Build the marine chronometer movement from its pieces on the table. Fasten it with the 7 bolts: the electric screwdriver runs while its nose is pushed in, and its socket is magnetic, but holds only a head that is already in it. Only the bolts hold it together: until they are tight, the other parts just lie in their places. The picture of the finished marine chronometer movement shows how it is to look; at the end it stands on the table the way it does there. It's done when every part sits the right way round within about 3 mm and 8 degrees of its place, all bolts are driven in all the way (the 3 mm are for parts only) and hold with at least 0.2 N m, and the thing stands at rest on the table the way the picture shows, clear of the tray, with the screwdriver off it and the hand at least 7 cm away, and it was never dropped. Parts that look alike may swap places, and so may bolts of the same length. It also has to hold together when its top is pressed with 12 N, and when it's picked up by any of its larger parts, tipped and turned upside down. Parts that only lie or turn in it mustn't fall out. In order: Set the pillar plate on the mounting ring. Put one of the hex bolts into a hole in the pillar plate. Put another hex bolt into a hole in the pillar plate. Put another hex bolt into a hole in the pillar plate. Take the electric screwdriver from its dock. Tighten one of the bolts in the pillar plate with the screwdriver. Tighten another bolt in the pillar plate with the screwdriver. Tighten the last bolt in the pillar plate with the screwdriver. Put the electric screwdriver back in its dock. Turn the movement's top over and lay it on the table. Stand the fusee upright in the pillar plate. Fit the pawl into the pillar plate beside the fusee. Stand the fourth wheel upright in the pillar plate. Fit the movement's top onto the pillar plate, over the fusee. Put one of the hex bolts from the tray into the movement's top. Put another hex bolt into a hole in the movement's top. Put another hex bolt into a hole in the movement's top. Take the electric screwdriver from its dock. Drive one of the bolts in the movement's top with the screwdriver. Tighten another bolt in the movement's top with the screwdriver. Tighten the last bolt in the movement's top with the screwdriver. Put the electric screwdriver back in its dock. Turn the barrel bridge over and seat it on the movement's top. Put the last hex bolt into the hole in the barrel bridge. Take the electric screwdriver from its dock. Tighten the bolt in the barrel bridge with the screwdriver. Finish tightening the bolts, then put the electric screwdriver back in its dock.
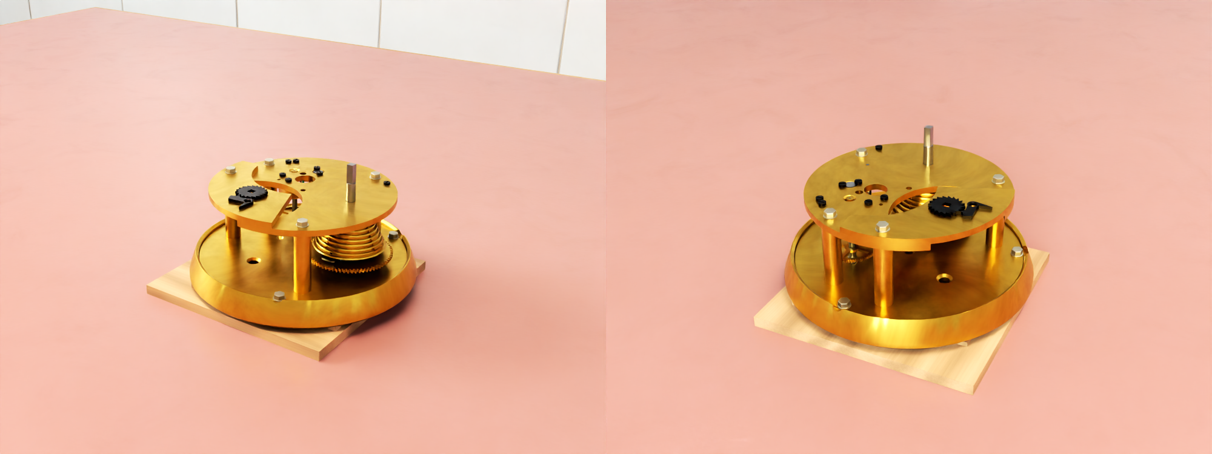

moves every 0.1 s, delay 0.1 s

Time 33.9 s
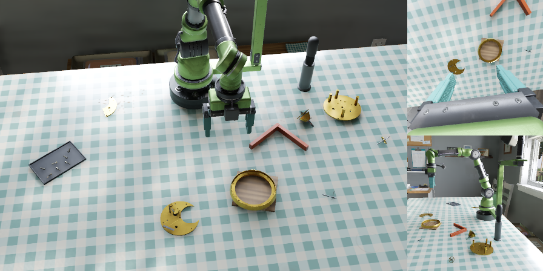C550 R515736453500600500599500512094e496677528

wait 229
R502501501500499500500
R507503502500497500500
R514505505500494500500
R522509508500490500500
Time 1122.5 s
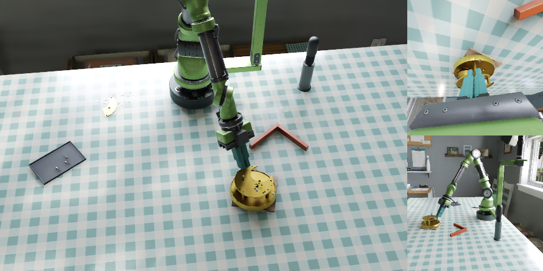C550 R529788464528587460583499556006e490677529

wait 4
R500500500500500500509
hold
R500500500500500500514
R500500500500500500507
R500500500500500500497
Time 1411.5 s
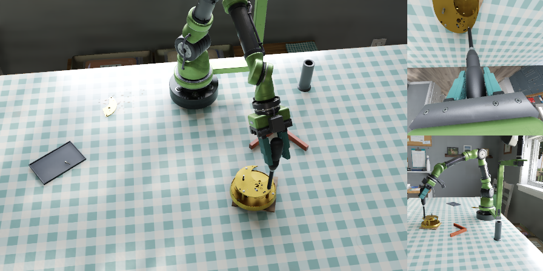C550 R546749439523582448592500540039e508676538

R500505500
hold
hold
hold
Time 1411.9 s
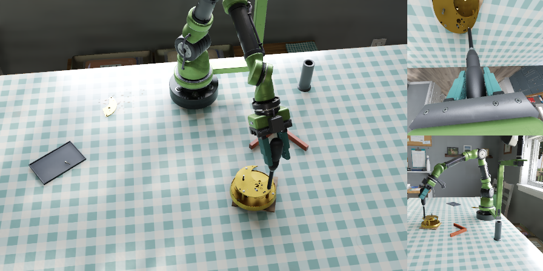C550 R546750439523582448592500540039e508676538

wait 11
R500503500
hold
R500501500
R500500500
R500499500
R500499500
R500498500
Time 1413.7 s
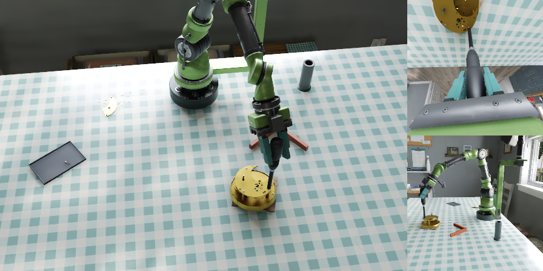C550 R546749439523582448592500540039e508676538

R500497500
R501497500
hold
R501499500
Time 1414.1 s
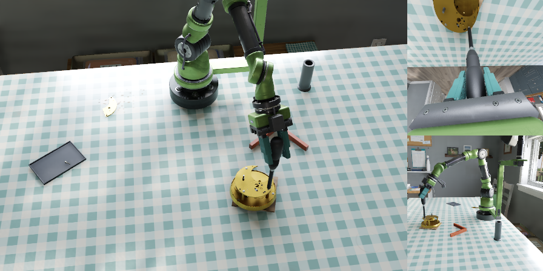C550 R547749439523582447592500540039e508676539

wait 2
R500500500
R500501500
R500502500
hold
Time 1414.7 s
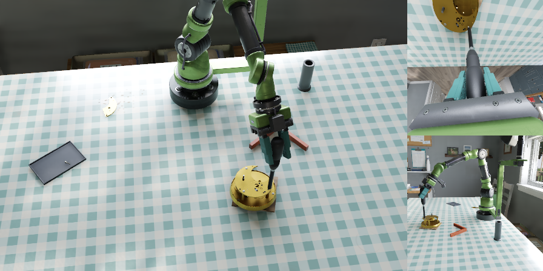C550 R547749439523582447592500540039e508676538

R500502500
R500503500
hold
R500503500
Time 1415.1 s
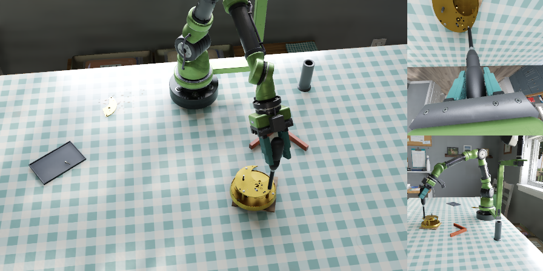C550 R547749439523582447592500540039e508676538

hold
hold
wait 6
R500503501
hold
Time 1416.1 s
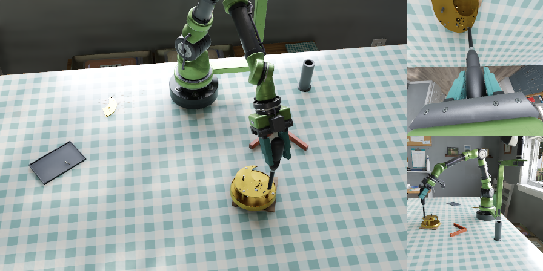C550 R547749439523582447592500540039e508676538

R500504501
hold
R500505501
hold
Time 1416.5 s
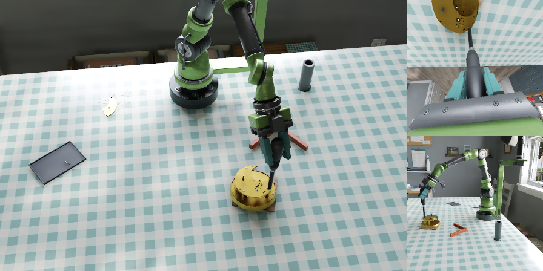C550 R547750439523582447592500540039e508676538

hold
hold
hold
hold
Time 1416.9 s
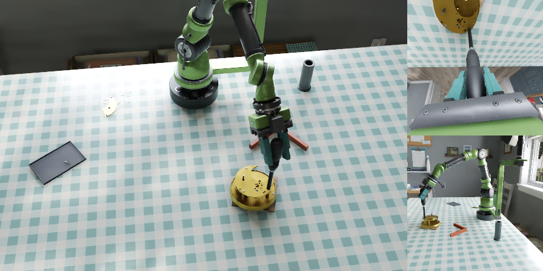C550 R547750439522582447592501540039e509676538

hold
hold
hold
hold
hold
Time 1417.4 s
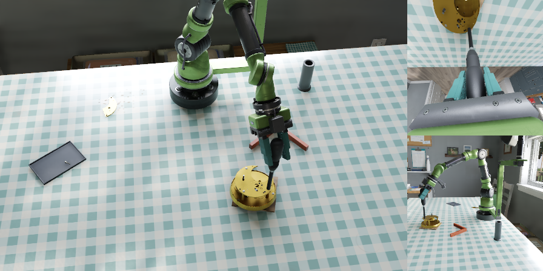C550 R547750439522582447592501540039e509676538

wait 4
R501503501
hold
R500504501
hold
hold
R500504500
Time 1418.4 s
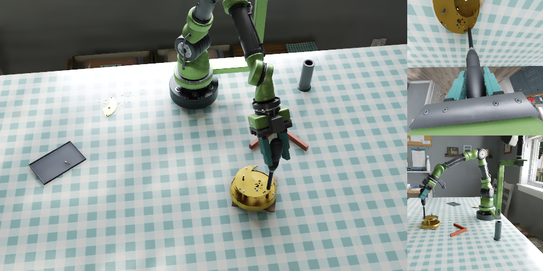C550 R546750439522582447592501540039e508676538

hold
hold
R500504501
hold
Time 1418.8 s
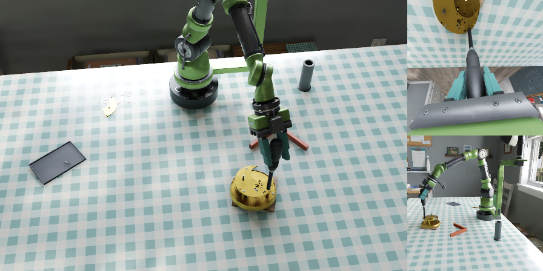C550 R546750439522582447592500540039e508676538

R500504500
hold
R500504500
R500504500
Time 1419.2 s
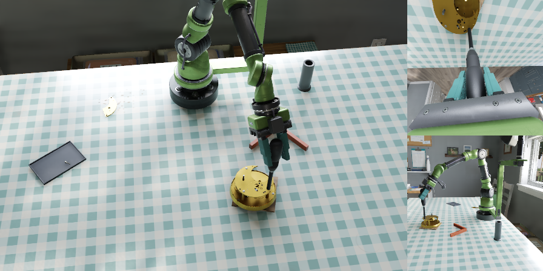C550 R546751439523582447592500540039e508676538

hold
R500504500
hold
hold
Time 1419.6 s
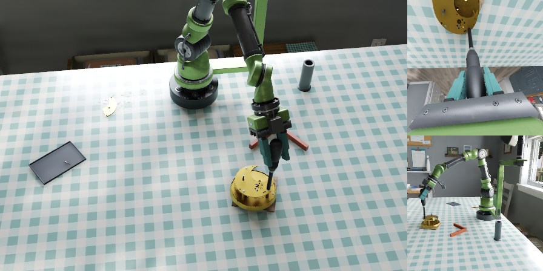C550 R546751439523582448592500540039e508676538

hold
hold
hold
hold
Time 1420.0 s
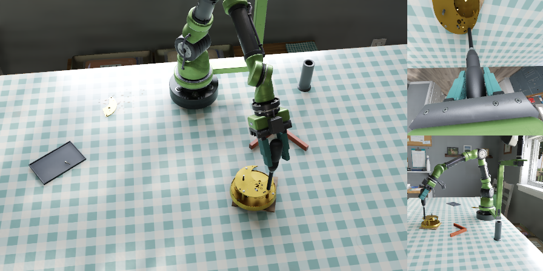C550 R546751439523582448592500540039e508676538

hold
hold
hold
hold
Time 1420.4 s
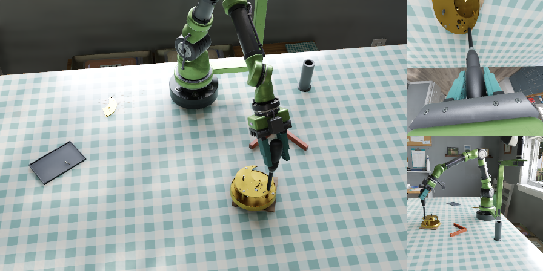C550 R546751439523582448592500540039e508676538

hold
hold
hold
hold
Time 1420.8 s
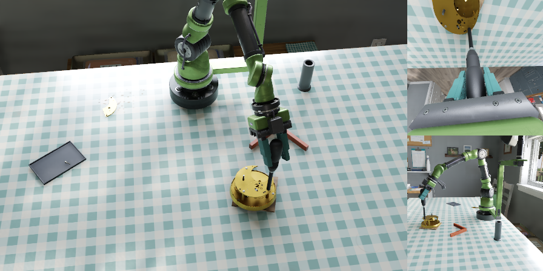C550 R546751439523582448592500540039e508676538

R500501500
R500499500
hold
hold
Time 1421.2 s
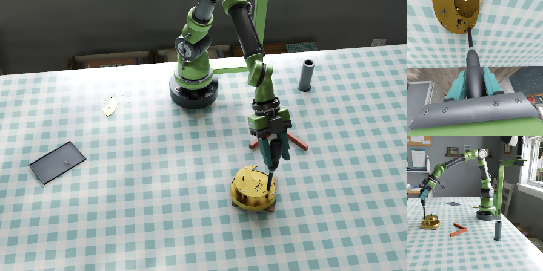C550 R546751439523582447592500540039e508676538

hold
hold
hold
hold
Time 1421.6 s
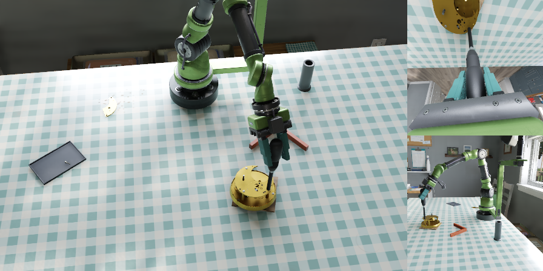C550 R546751439523582447592500540039e508676538

hold
hold
hold
R500501500
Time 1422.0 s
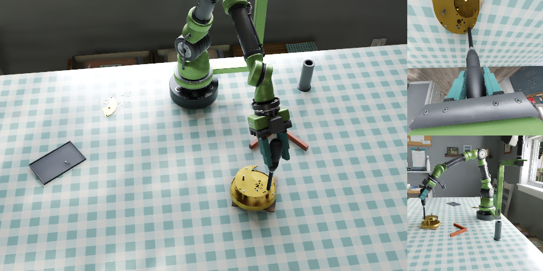C550 R546751439523582447592500540039e508676538

R500502500
R500503500
R500504500
R500504500
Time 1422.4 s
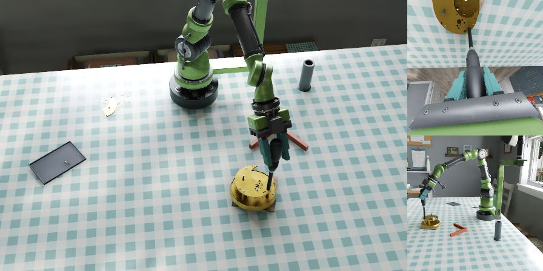C550 R546751439523582447592500540039e508676538

R500505500
hold
hold
R500504500
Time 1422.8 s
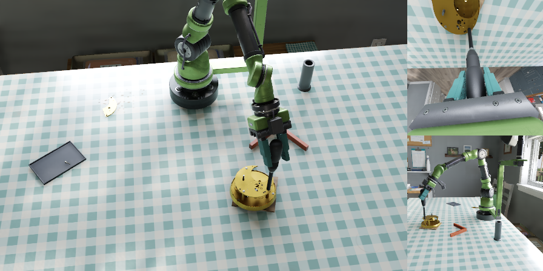C550 R546751439523582447592500540039e508676538

hold
R500504500
hold
R500504500
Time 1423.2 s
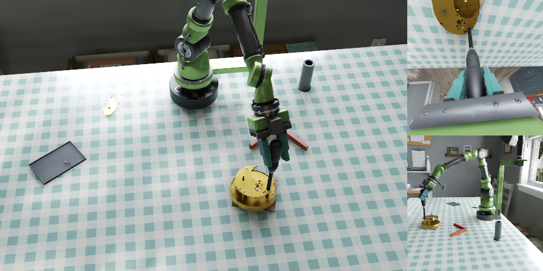C550 R546751439523582447592500540039e508676538

hold
R500504500
hold
R500504500
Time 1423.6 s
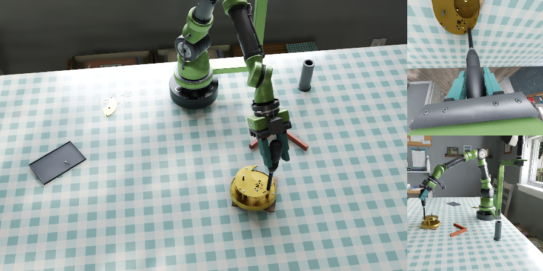C550 R546752439523582447592500540039e508676538

hold
R500504500
hold
hold
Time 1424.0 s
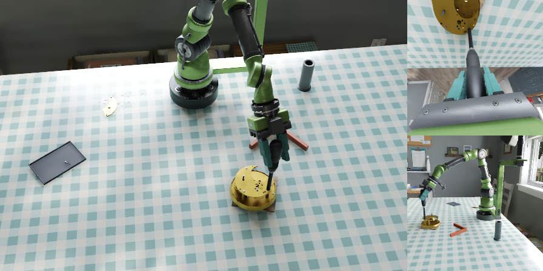C550 R546752439523582447591500540039e508676538

hold
hold
hold
hold
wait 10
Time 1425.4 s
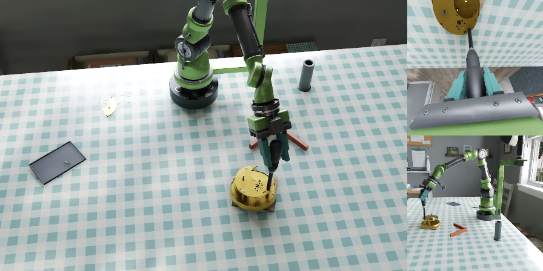C550 R546752439523582447592500540039e508676538

hold
hold
hold
R500503500
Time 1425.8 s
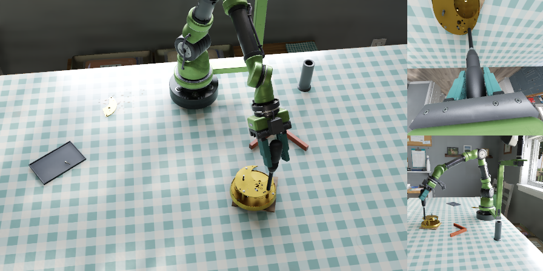C550 R546752439523582447592500540039e508676538

R500501500
R501498500
R499495499
R495492499
R488487498
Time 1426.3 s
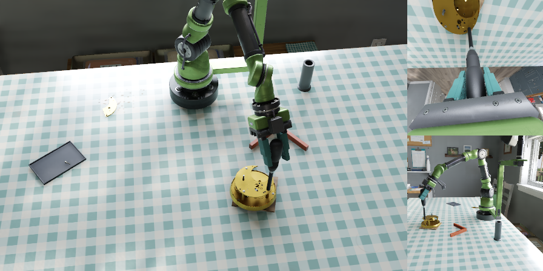C550 R546751439523582447592500540039e508676538

R478487497
R473490497
R472495497
R474498498
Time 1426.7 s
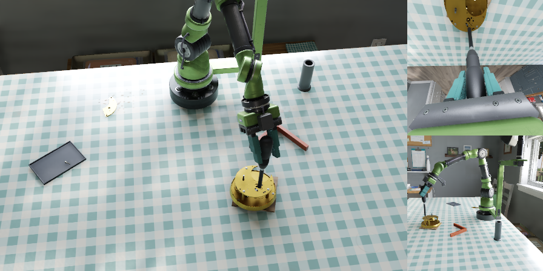C550 R538746438523582447592500540039e504675539

R480499499
R488499499
R495499500500501500500
hold
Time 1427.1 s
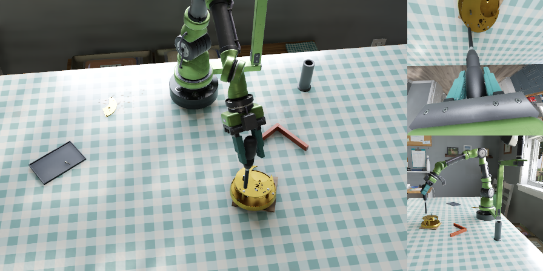C550 R529746437523582447592500539039e501674540

R500499500
hold
hold
R500500500
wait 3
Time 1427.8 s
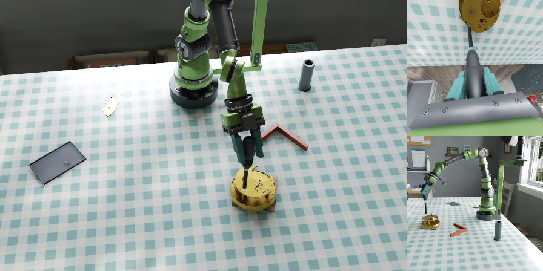C550 R529746437522582447592500539039e501674540

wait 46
R500500500
R499502501
R499504501
R500504501
R501506501
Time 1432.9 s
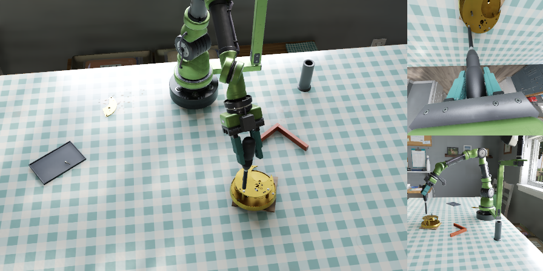C550 R529747438522582447592500539039e501674540

R501507501
R500506501
R499503500
R500502500
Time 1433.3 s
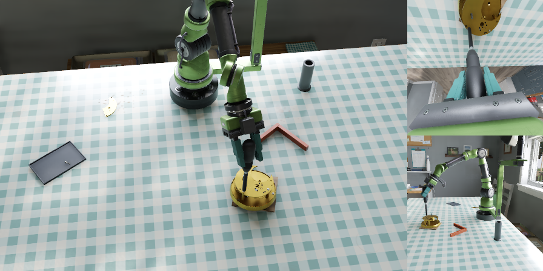C550 R529750438522582447592500539039e501674539

R500502500
R500503500
R500505500
R500505500
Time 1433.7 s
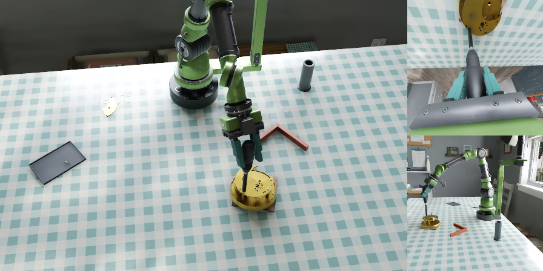C550 R529751438522582447592500539039e501675539

R500505500
hold
R499505500
hold
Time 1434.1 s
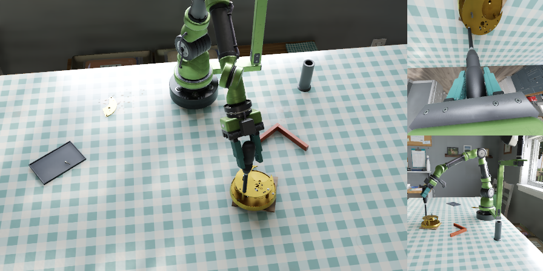C550 R529751438522582447592500539039e501675539

R501504501
hold
hold
hold
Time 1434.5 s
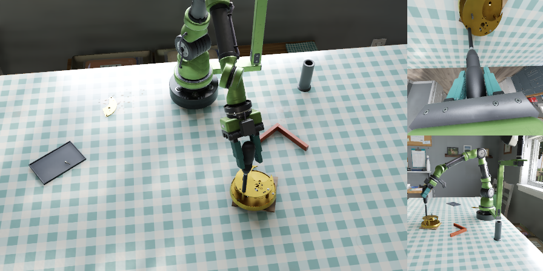C550 R529751438522582447592500539039e501675539

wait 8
R500504500
hold
R500505501
hold
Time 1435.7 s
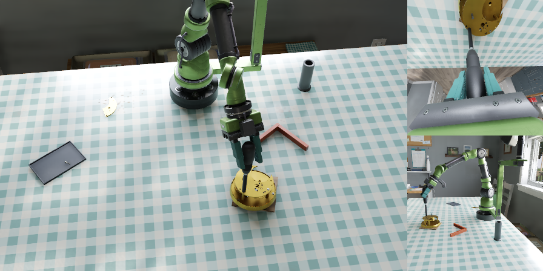C550 R529752438523582447592500540039e501675538

hold
hold
hold
hold
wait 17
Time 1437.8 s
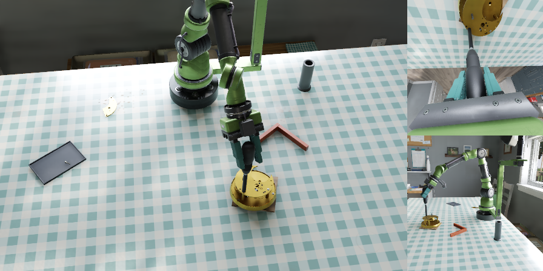C550 R529752438523582447592500539039e501675539

hold
hold
hold
hold
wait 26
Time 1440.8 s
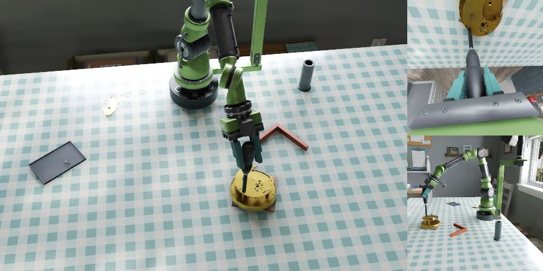C550 R529752438523582447592500539039e501675539

hold
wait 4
R500503501
R500500501
R501496501
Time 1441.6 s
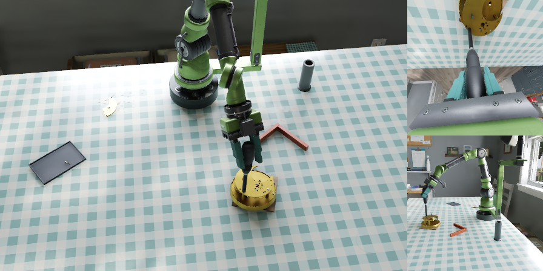C550 R529751438523582447592500539039e501675539

R503492503501498501500
R507486506502496502500
R513484512503494503500
R519484516502491505500
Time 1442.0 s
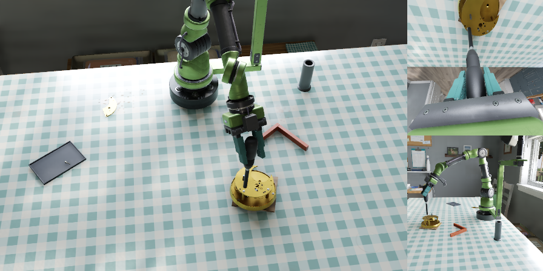C550 R531747440523583449590502543039e501674540

R524486521503487506500
R527489526504485507500
R528492528504484507500
R528493528504483507500
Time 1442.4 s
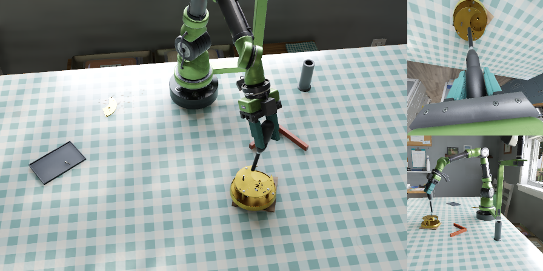C550 R543742451524588459578508562039e499673544

R528494528505483506500
R527494529505483506500
R527495530504483505500
R527495531504483504500
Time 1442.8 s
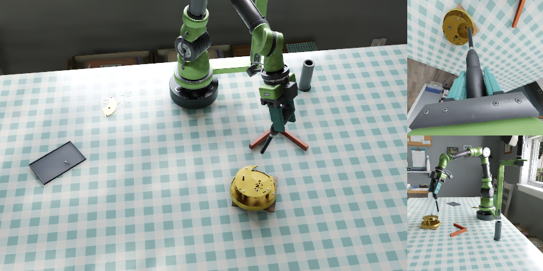C550 R554740462524592470561510579039e500673545

R525495533505482504500
R523494534505482504500
R521495534504482503500
R520496535504483502500
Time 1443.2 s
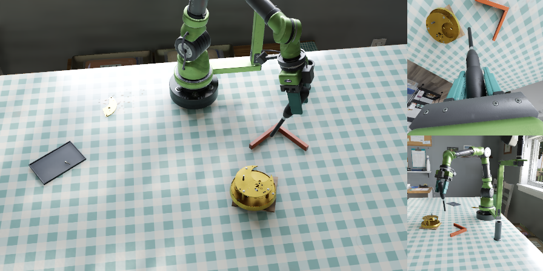C550 R564738477525595483537507593039e501673546

R520496536504483502500
R520495536504482501500
R518495536504482501500
R516496537504482500500
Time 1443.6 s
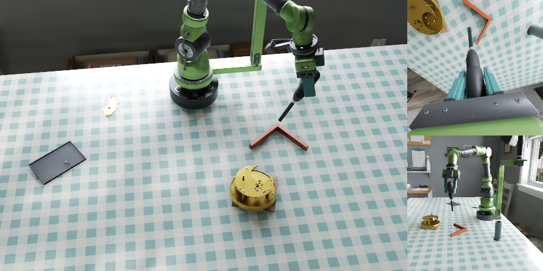C550 R573736493525597495511502599039e501673548

R515496537504482499500
R515496537505482499500
R514496536504482499500
R513497536504482498500
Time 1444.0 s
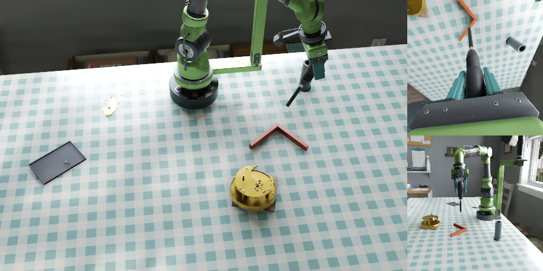C550 R580735509526596509484496599039e501673549

R512497537504482497500
R511497538504482497500
R510496538504483497500
R509496537504483496500
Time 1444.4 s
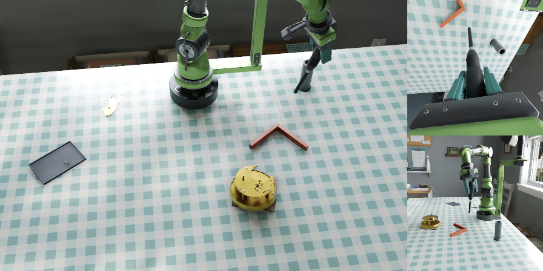C550 R585733525526594521457492590039e501673550

R507497536504483495500
R505498537504483494500
R504498537504483494500
R504498537504483494500
